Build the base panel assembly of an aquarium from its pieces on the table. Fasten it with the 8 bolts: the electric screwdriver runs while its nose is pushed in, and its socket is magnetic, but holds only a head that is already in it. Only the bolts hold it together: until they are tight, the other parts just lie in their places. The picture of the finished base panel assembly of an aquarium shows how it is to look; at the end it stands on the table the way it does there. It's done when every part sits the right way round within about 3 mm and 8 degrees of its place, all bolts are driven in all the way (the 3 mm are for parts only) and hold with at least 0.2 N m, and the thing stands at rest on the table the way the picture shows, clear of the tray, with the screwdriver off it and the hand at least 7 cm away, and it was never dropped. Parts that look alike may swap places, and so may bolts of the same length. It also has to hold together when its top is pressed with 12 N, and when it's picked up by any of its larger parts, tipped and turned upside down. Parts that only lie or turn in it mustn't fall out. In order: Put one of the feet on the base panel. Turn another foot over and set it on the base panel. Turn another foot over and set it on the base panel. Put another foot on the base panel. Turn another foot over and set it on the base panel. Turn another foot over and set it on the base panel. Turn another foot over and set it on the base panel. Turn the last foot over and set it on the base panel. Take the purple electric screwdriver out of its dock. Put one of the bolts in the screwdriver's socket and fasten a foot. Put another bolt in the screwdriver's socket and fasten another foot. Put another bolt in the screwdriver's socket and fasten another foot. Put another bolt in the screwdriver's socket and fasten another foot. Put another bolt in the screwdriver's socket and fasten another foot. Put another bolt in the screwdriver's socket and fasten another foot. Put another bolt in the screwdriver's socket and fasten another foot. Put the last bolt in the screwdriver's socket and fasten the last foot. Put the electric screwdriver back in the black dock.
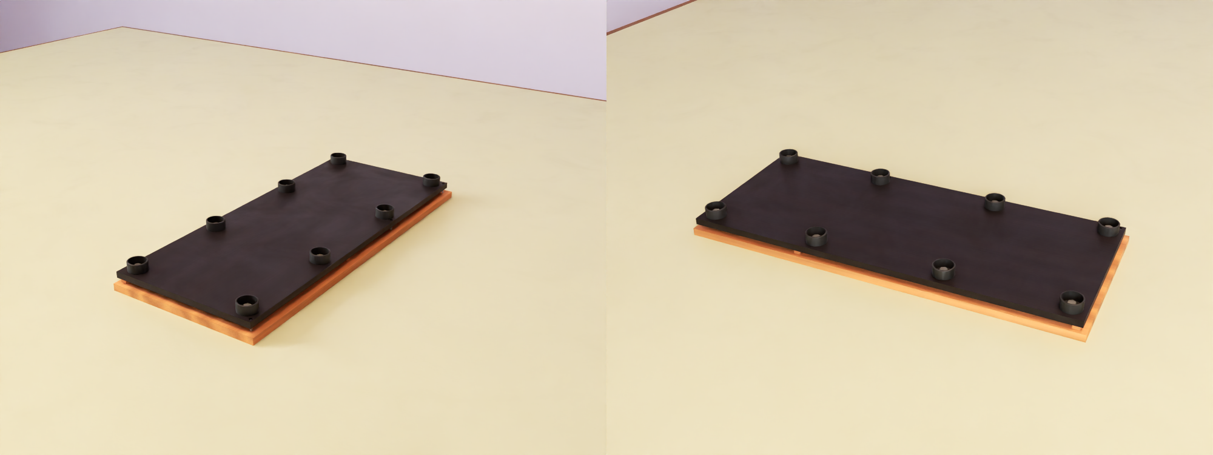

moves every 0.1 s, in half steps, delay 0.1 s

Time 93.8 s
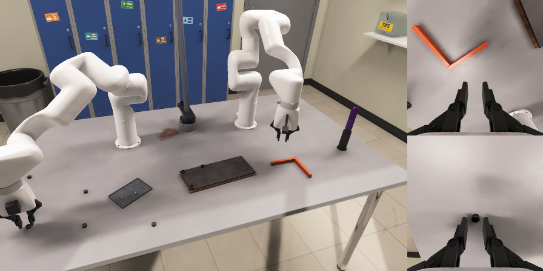C533 R348697416501600501591499541028e412595491 L593676523501600499404501528026e562564611

R500500500
hold
hold
hold
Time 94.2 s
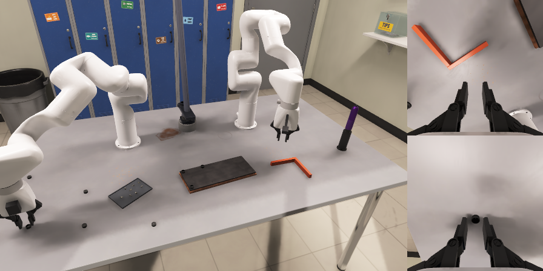C533 R348697416501600500591499541028e412594491 L593676523501600499404501528026e562564611

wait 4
R500504500
R501512502
R501516502
R501516502
R499510498
